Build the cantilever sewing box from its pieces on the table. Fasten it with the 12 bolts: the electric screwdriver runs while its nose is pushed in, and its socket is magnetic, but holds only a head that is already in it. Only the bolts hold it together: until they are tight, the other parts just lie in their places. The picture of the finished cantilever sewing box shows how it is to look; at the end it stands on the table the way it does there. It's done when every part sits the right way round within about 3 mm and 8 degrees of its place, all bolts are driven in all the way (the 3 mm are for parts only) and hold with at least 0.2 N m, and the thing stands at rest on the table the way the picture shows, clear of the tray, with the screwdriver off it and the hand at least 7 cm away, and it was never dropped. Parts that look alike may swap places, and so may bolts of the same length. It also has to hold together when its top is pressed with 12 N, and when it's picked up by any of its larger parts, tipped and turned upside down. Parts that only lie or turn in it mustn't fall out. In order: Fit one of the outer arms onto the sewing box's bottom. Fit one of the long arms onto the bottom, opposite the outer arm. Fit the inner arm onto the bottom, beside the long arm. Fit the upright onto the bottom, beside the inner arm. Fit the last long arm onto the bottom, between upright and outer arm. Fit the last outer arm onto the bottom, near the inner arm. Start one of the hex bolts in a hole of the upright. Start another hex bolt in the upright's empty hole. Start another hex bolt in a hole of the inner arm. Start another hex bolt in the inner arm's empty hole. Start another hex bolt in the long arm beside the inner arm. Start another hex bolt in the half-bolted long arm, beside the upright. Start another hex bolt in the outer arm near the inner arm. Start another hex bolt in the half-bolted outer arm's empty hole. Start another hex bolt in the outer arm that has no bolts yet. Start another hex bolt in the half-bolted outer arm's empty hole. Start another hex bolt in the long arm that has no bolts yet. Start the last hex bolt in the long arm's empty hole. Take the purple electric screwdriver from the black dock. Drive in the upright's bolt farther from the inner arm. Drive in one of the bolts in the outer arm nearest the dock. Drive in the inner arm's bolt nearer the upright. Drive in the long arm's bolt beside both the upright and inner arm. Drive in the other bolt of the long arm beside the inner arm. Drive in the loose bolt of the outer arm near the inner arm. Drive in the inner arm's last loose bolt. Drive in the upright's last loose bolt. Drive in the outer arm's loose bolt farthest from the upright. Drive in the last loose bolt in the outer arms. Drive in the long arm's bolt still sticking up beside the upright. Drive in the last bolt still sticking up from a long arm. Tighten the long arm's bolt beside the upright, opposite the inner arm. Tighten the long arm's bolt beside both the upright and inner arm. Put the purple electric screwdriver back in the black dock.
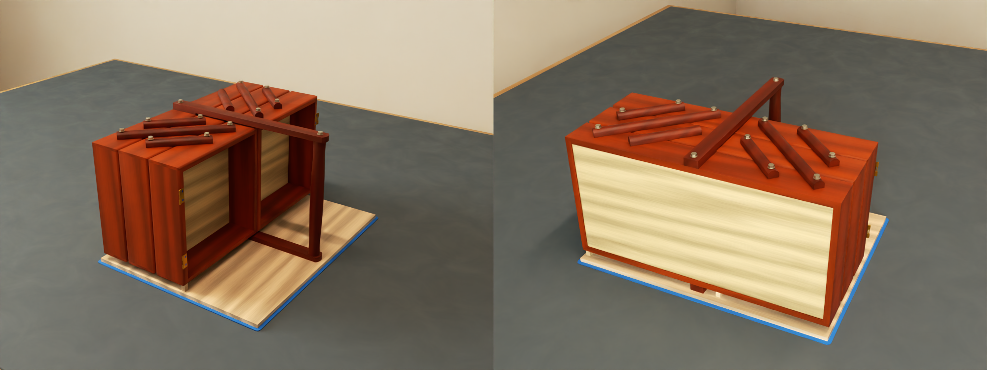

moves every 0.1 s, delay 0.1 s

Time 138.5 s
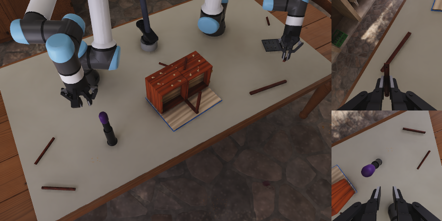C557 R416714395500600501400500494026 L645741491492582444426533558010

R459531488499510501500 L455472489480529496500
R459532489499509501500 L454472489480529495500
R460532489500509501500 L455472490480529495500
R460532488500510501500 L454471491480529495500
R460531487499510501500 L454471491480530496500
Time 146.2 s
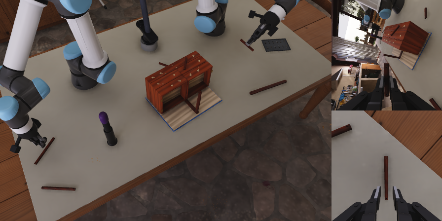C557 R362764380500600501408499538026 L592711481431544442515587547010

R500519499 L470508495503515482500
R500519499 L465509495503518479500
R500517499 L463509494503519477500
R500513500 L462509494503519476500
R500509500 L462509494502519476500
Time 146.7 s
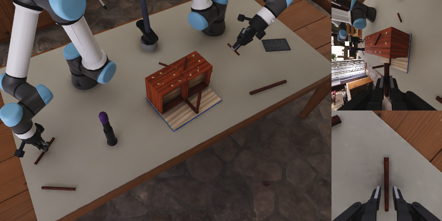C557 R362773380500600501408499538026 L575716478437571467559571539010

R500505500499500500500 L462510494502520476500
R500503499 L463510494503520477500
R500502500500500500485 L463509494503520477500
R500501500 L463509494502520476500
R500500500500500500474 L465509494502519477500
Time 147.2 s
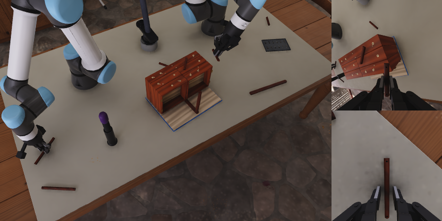C557 R362776380500600501408499538011 L553722474471595492595530509010

L468510494502517480500
L472512495502515482500
L480513496502511487500
L487513497501508491500
L493513499
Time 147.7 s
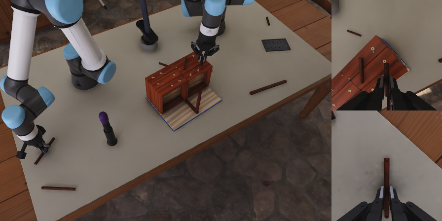C557 R362776380500600501407499538010 L540728472497600499599503486010

L497511500500502498500
L499507500
L500504500
hold
hold
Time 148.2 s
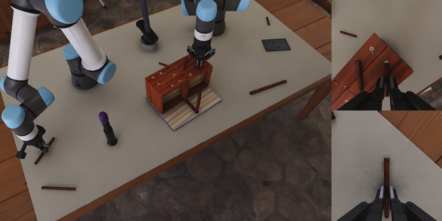C557 R362776380500600501408499538010 L539732472500600499599499483010

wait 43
L500501500
hold
L500503501
L500503502
L500504502
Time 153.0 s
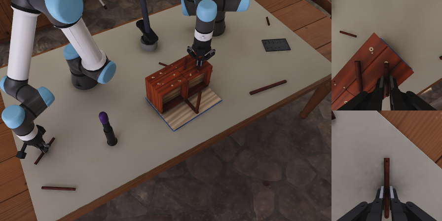C557 R362776380500600501407499538010 L539733472500600499599500483010

L499503501
L499503500
L500502500
L500502500
L500502500
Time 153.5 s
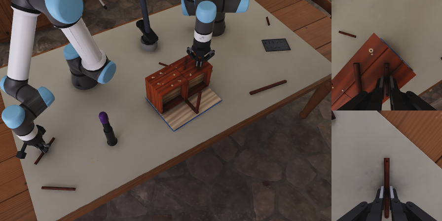C557 R362776380500600501407499538010 L539734472500600499599499483010

hold
L500502500
hold
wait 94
L500501500500499500514
L500501500500499500507
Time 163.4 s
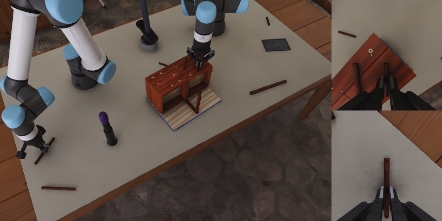C557 R362776380500600501408499538010 L539734472500600499599499483011

hold
hold
hold
R500498500 L500499500
R500494500 L500497500
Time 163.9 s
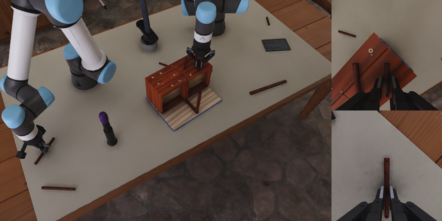C557 R362775380500600501408499538010 L539735472500600499599499484017

R500487500 L500492500
R501480500 L501487500500500500509
R503470499498499500500 L505482501
R506462499497498500500 L511479503
R509455498496498501500 L522479506
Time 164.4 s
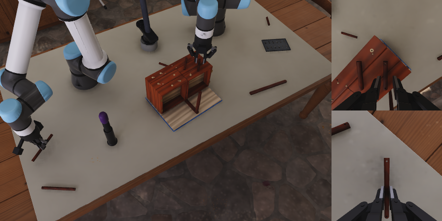C557 R363762379499600498407500537010 L541727473500600499599499484026

R512454498495498501500 L532484509
R514452498494497501500 L541490511501499500500
R516452498494497501500 L547496512
R516451497494497501500 L551500513500498500500
R516450496493497501500 L552501513
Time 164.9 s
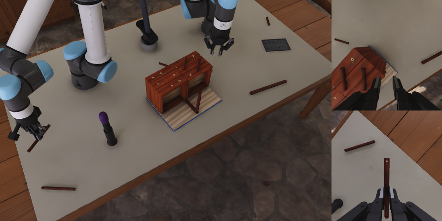C557 R371736378497599486405501532010 L564722479499600499599500486026

R516451497493497501500 L550500515
R515451498493497501500 L548499519501499499500
R515450498493497501500 L546499524501498499500
R516450498493497501500 L543500529
R517450498493496501500 L540500534500499499500
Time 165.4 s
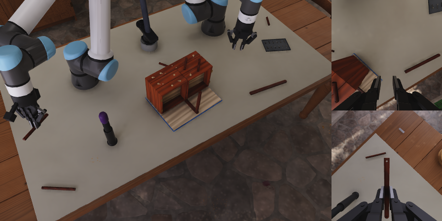C557 R380706377495596471403503526010 L591722492499600499599501488026

R517451498493496501500 L537501538500499499500
R520455499492496501500 L535500540501498499500
R524461500489495501500 L536499541
R531471501486494502500 L536499541501499499500
R538479502483493503500 L535501541501499499500
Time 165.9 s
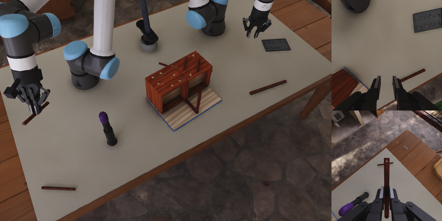C557 R394686377496588452401504516010 L611722514499600499600501490026

R545488504480491504500 L535500541501499499500
R549495506477490504500 L536500541501498499500
R551499509476490504500 L536500541
R551500512476490504500 L536500540
R550501515476489504500 L536500541501499499500
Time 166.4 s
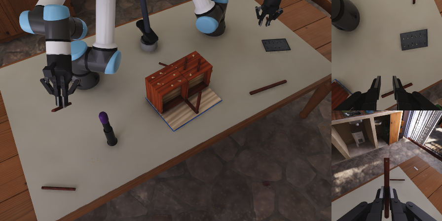C557 R418683380500564423400499499010 L628722534499600499600501492026

R548503517476489504500 L536501541
R545509517478490504500 L534503541502498500500
R543516518479491504500 L532505542
R538523519480492503500 L528511542501499499500
R534530519481492503500 L524517544
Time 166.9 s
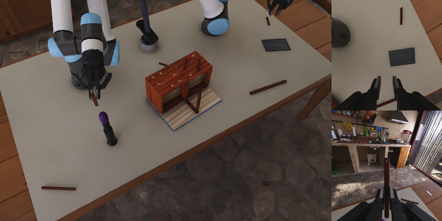C557 R443690391513526404402487483010 L646725559499600499600501495026

R532535519483492503500 L520521545501499499500
R530536518483493503500 L516524545
R525533515485494503500 L514525546501499499500
R521529513487495502500 L513527547
R515521508491497501500 L513527546501499500500
